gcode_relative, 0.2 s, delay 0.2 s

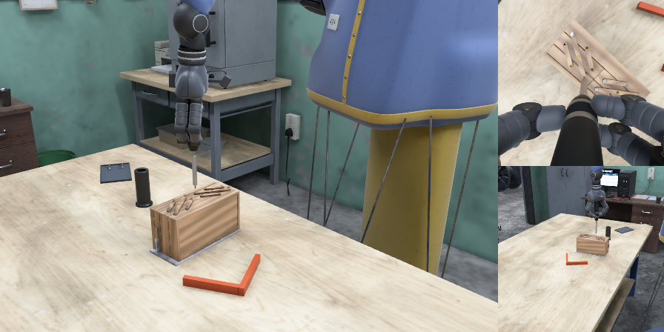R 626 101 249, 2 -7 -100, 46 89 -5, 15, tips 0 -24 159, 15 18 159, -15 11 160. Base. Camera 939 1100 593, -39 -85 -37, -91 41 0

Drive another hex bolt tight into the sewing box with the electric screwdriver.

G91 G1 X0.0 Y-0.3 Z-0.6 A0.0 B0.0 C0.0 S0.9
